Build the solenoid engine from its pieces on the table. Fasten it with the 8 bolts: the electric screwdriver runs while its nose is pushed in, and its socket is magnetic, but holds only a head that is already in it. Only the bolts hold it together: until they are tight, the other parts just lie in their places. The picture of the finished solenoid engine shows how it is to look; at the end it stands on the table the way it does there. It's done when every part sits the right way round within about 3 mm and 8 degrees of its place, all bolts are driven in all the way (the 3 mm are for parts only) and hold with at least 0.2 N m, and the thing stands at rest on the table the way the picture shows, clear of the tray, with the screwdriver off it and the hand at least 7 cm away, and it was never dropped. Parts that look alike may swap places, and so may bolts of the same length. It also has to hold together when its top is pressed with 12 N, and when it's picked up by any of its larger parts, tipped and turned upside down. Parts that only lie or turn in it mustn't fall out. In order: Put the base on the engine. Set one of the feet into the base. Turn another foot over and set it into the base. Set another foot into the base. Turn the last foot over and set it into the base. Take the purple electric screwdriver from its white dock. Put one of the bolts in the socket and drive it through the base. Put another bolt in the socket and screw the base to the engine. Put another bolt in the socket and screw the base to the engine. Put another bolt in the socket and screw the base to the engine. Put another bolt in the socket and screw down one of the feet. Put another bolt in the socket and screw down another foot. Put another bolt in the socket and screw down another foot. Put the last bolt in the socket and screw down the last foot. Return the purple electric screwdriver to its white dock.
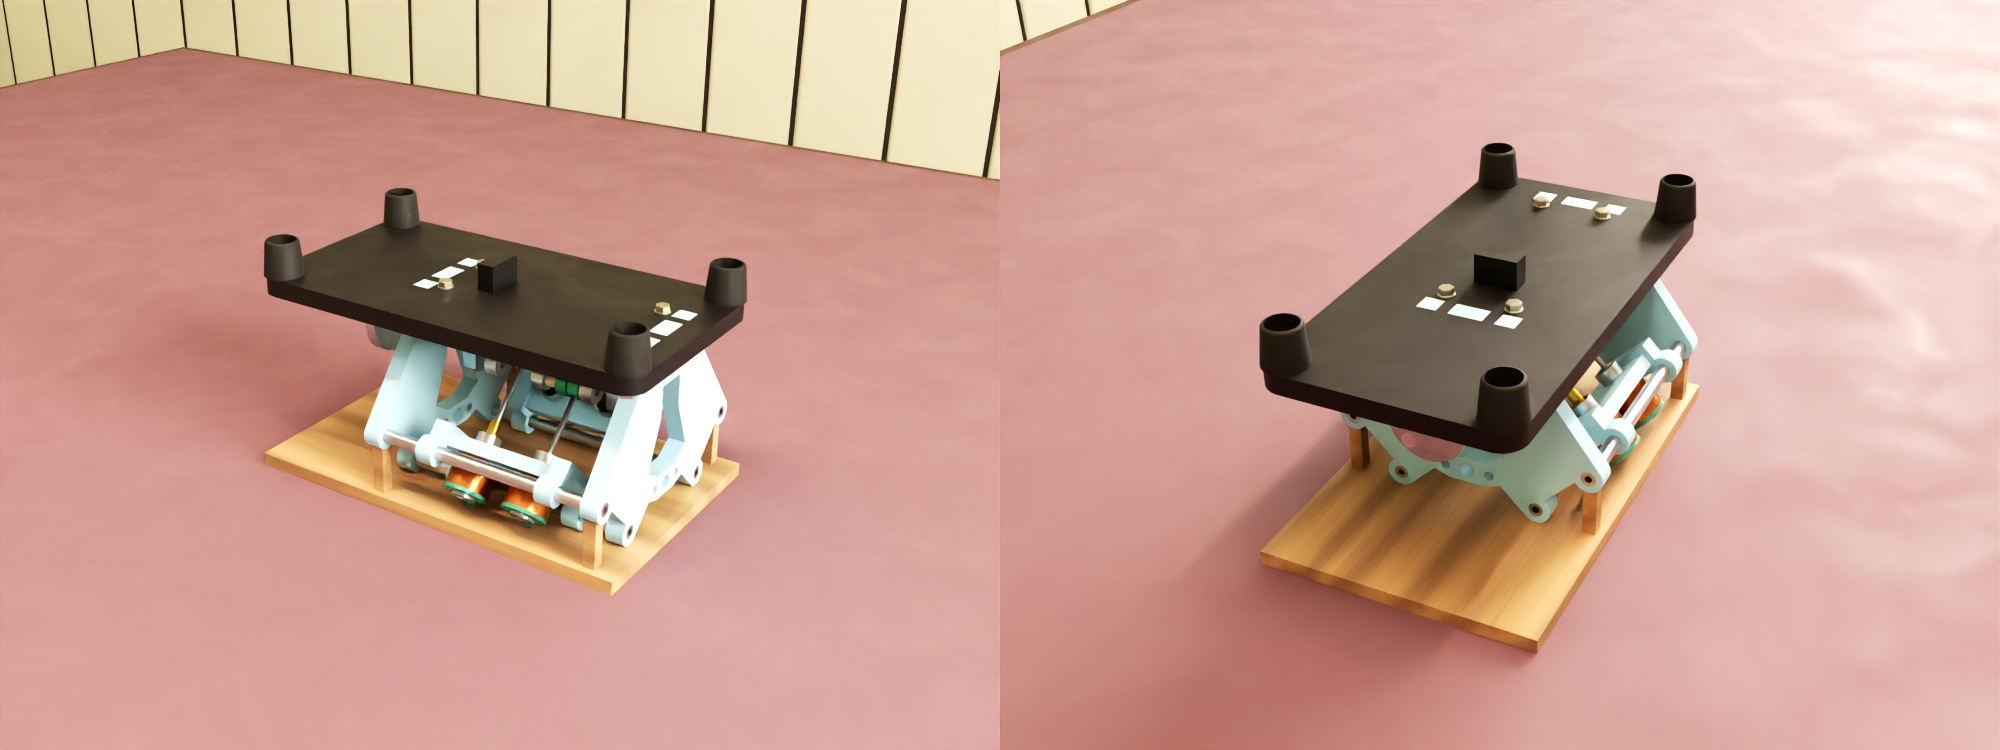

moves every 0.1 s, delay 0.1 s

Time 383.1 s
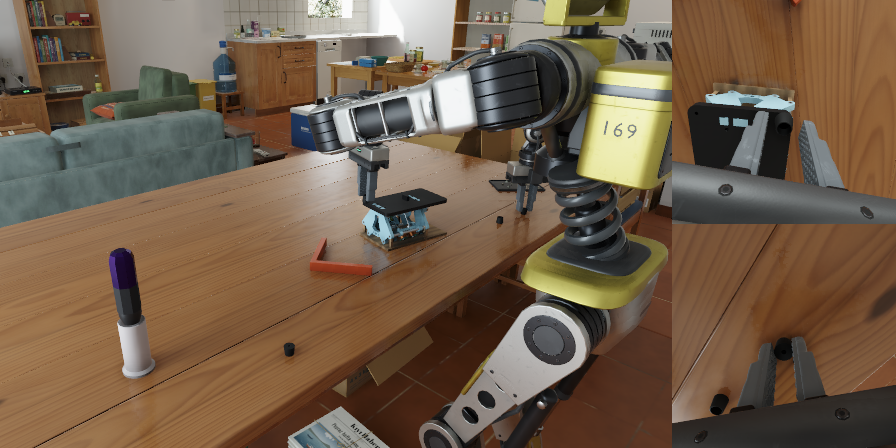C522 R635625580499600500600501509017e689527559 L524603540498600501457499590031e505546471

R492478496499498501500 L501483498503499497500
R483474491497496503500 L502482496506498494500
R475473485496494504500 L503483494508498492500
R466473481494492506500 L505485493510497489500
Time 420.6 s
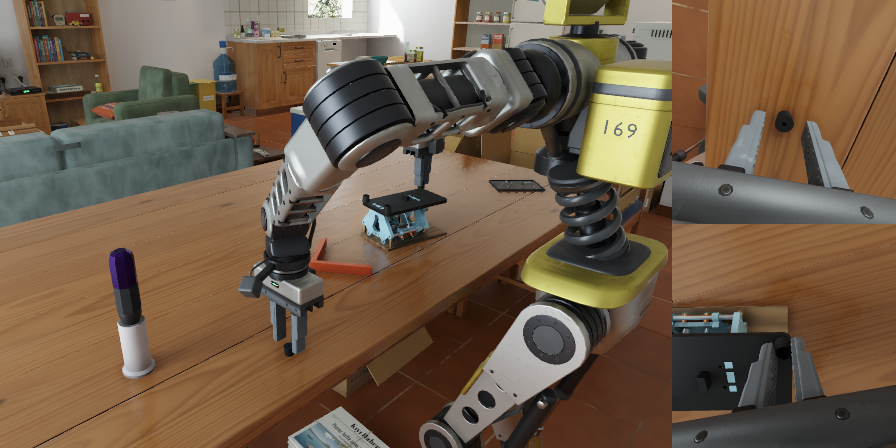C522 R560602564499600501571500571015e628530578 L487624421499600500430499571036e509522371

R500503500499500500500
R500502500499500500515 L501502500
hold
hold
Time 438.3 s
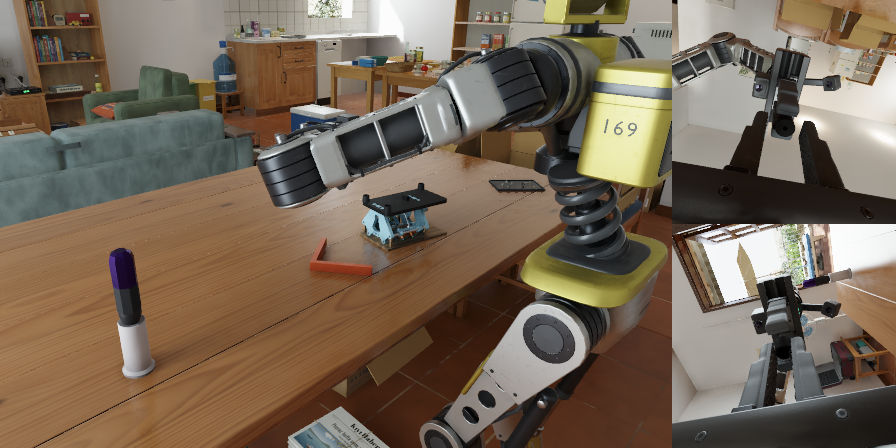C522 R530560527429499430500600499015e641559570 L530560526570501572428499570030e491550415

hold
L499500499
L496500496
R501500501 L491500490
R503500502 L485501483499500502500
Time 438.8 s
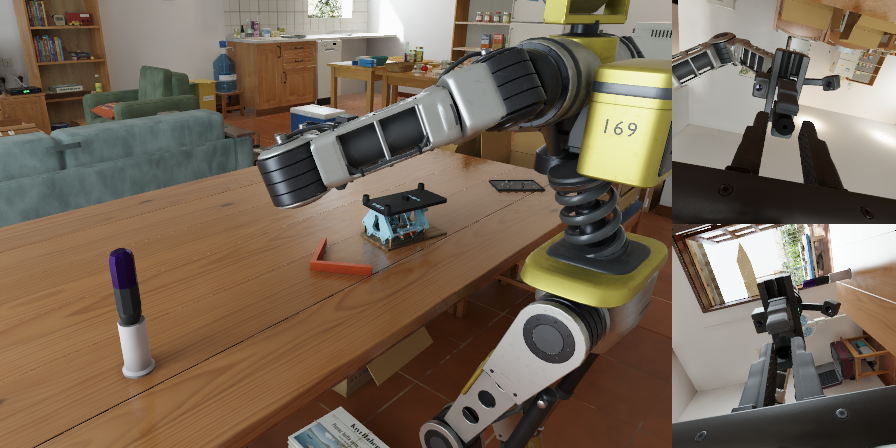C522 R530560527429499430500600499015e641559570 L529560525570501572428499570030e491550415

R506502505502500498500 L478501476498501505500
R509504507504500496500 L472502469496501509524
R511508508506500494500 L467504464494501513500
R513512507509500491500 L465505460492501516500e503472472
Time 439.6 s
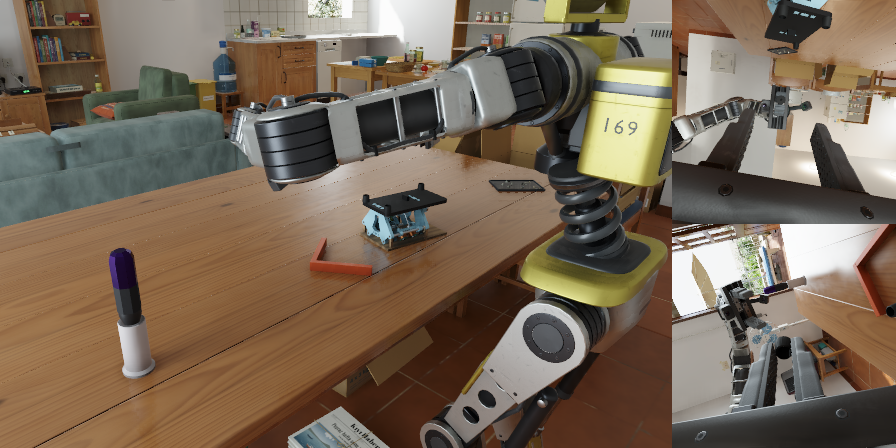C522 R539567531431526432519596519015e648547575 L504563497566534567432488572054e493534394

R515516506514500486500 L463506457490504517500
R515516507513500486500 L462506457490504517500
R515516507513499487500 L463505457490504517500
R515516507514499487500 L463504457490504516500
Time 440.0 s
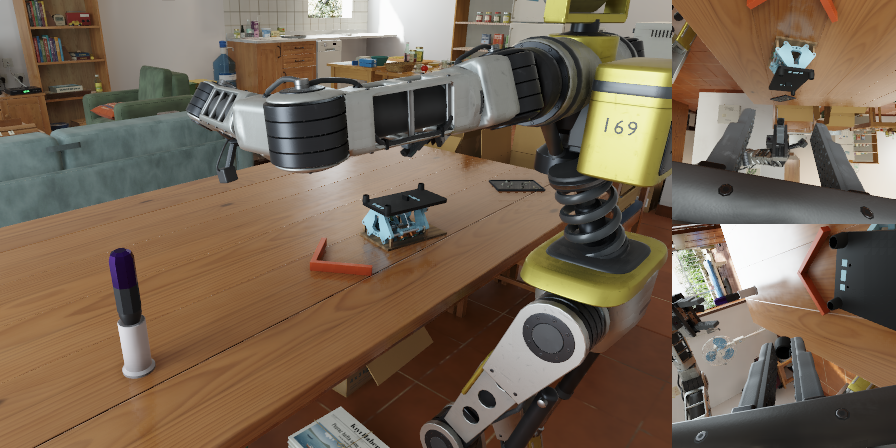C522 R546574534439553441538585537015e649536577 L487565478556559558439482577054e497529387

R516515507514500486500 L462504457490505516500
R516515507514500486500 L460504457490505516500
R517515507513500486500e492485502 L460504456489505516500
R517514508513500487500 L461504456489506516500
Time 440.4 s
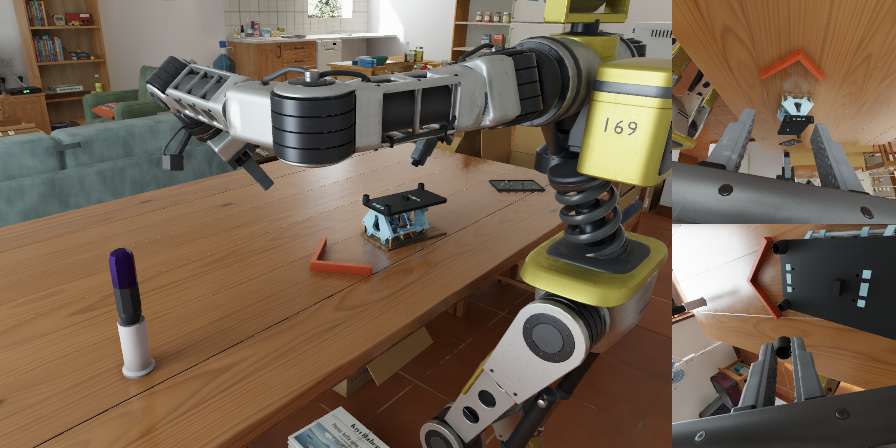C522 R553581537453575454553566553015e648530578 L471567458543578545449481584054e498526384

R517513508514500487500 L461503456489506516500
R517514508514500486500 L460503456488506516500
R517513508514499486500 L460503456488506515500
R517513508513499486500 L460502457488507514500
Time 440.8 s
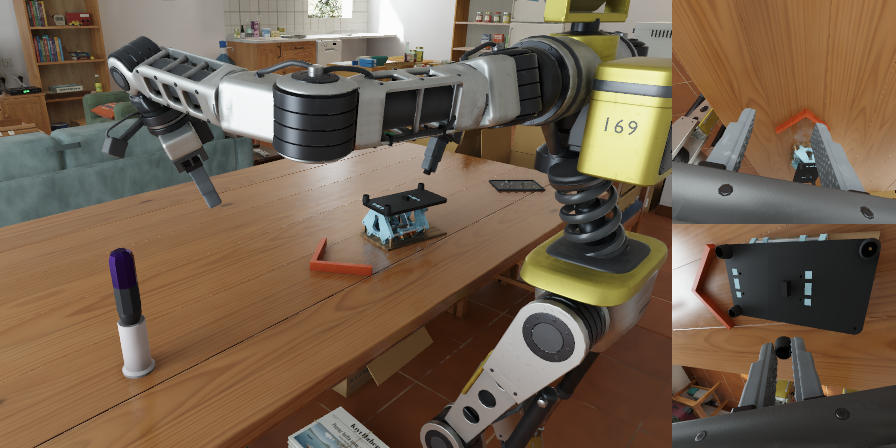C522 R560587541470591471564542564015e644525579 L453568439526593527460485590054e498525384

R517513508513500486500 L460502457488507514500
R516513508513500487500 L462504459488506514500
R515514507512500489500 L467507465489505512500
R512515506510500490500e483497499 L475510475492505509500
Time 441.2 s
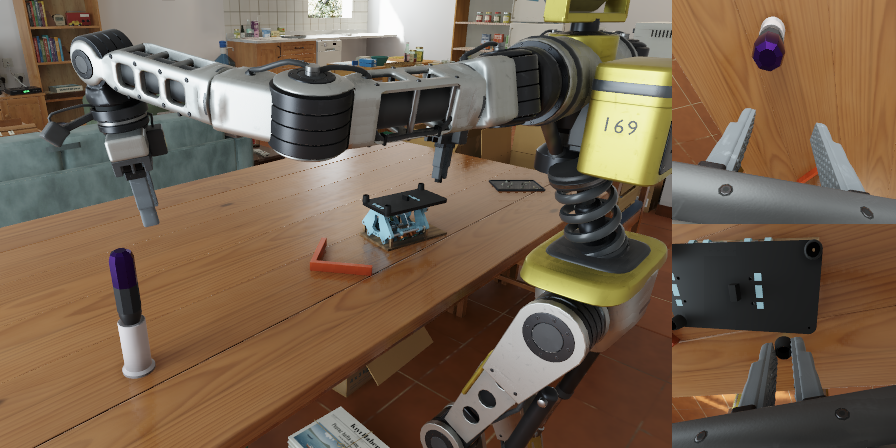C522 R568592544490599490570514570015e637522579 L437568419508599509470494595054e497525386

R509516504507500493500 L485514486495503506500e500498500
R505514502504500496500 L492514494
R502513500 L498510498499501501500
R500510500 L500508500
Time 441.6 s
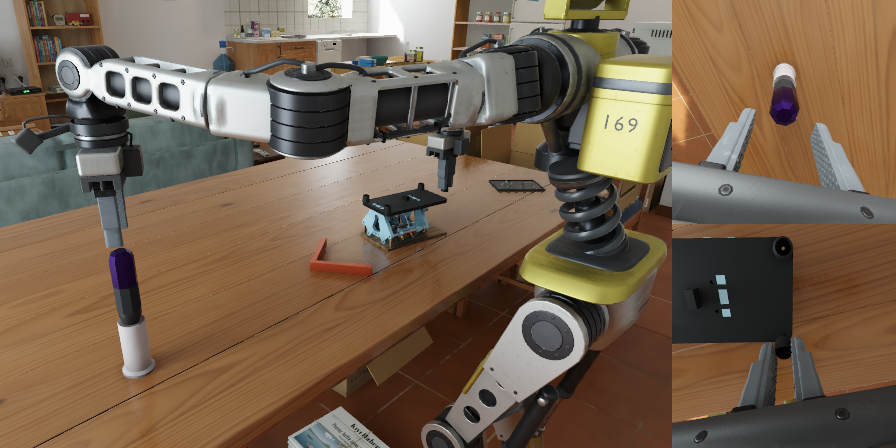C522 R572599546501600501571499571015e631521579 L429573412499600501474499597054e497524386

R499505500500500500500
hold
L500500500
R500500500
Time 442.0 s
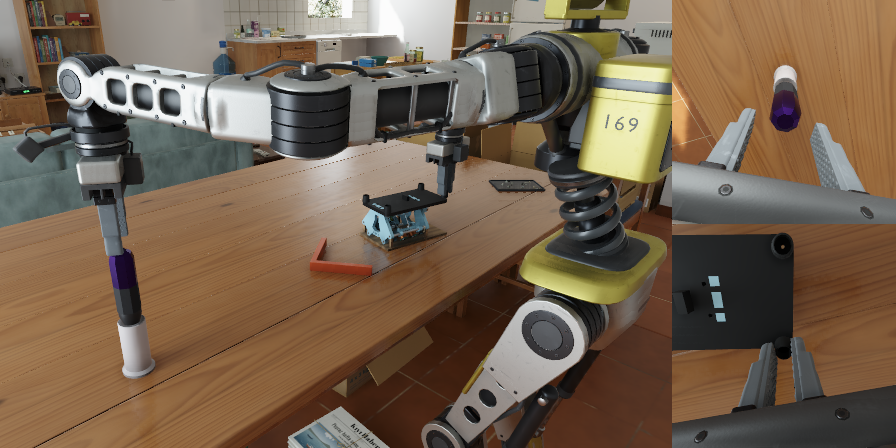C522 R572602546501600501570498571015e630523578 L429575412499600500475500597054e497525386

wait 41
R500501501
R500502501
R500503501
R500503500501500501500
R500502500
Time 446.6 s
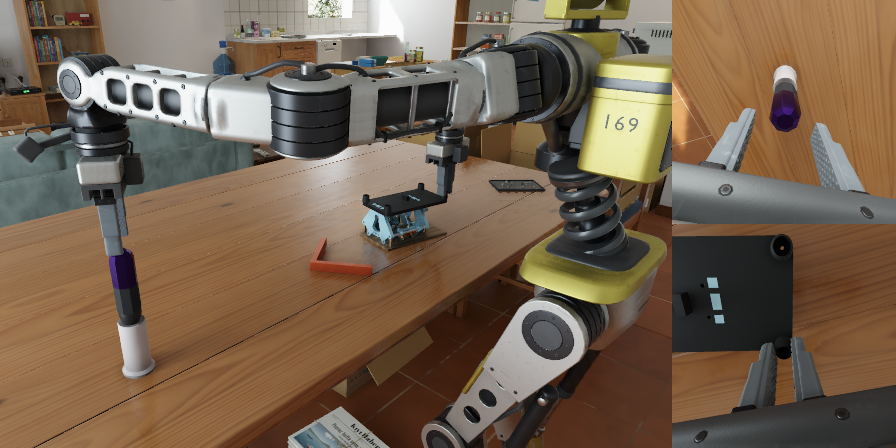C522 R572602547501600501571498571015e630523578 L429575412499600500475500597054e497525386

R500501500500500500515
hold
hold
hold
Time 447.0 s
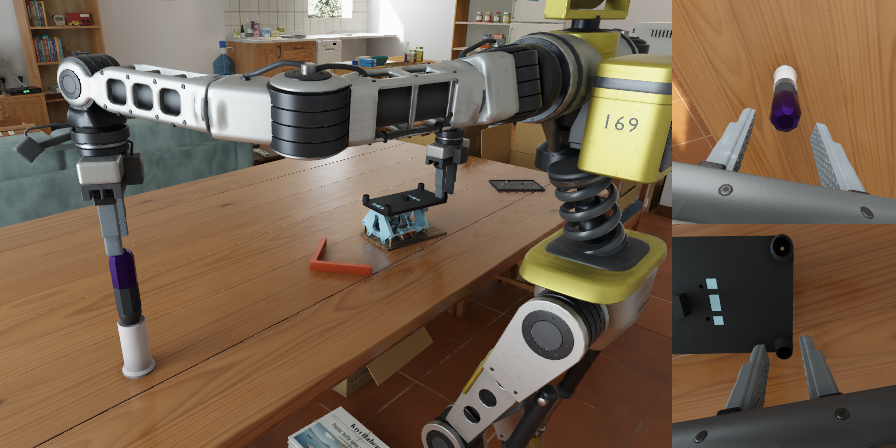C522 R571603547500600502570498571030e630524578 L429575412499600500475500597054e497525386

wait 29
R500497500
R500492500
R498484503
R494476507
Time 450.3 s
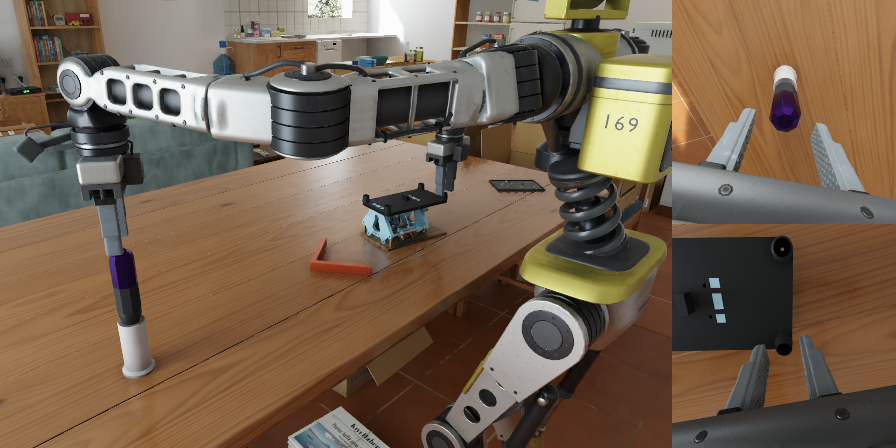C522 R571601547501600502570498571030e630523579 L429575412499600500475500597054e497525386

R489470514
R485467520
R485466526499500500500
R490466530
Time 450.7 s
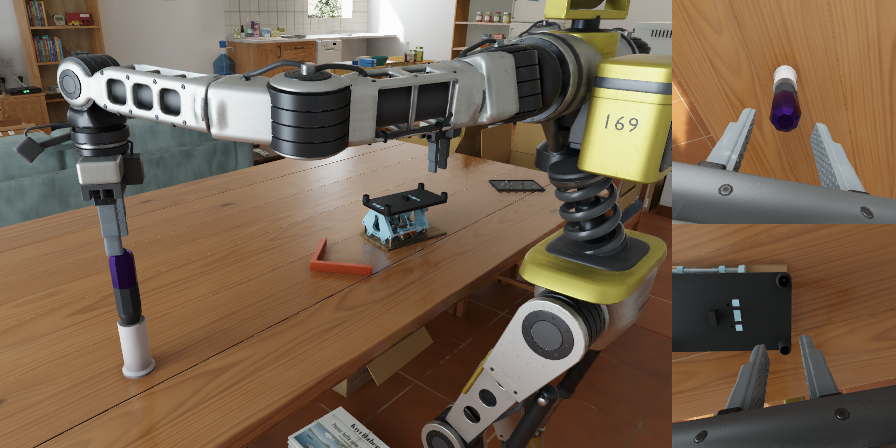C522 R566587554500600502570499571030e631517578 L429575412499600500475500597054e497525386

R501468531
R511470531499500500500
R520475528e528490499
R524481523
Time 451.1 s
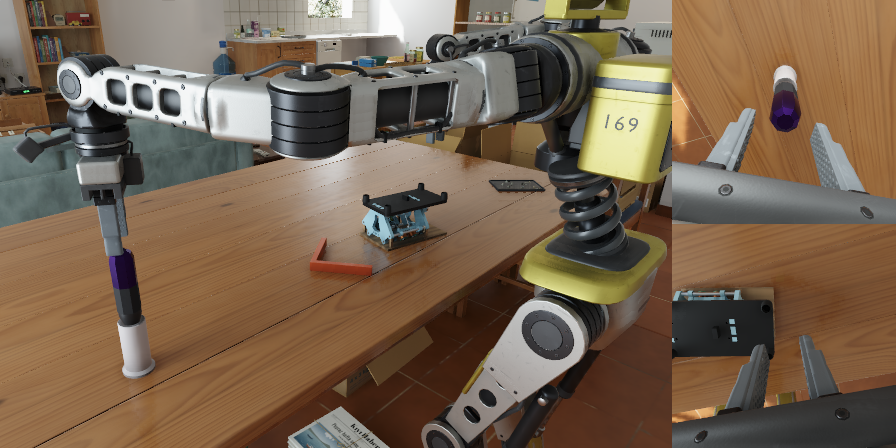C522 R568573567500600500570500571030e637513578 L429575412499600500475500597054e497525386

R521487515500500500500
R514492509
R507497504500500500500
hold
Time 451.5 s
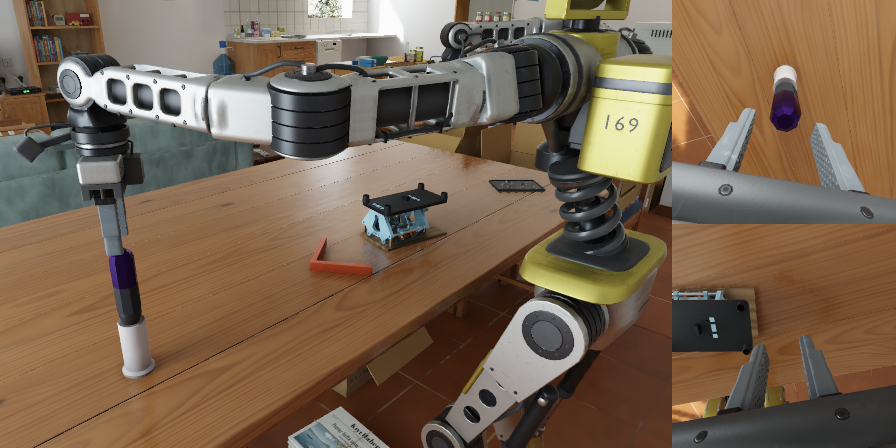C522 R576568573500600500570501571030e647511578 L429575412499600500475500597054e497525386

hold
hold
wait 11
L500502500
L500507501
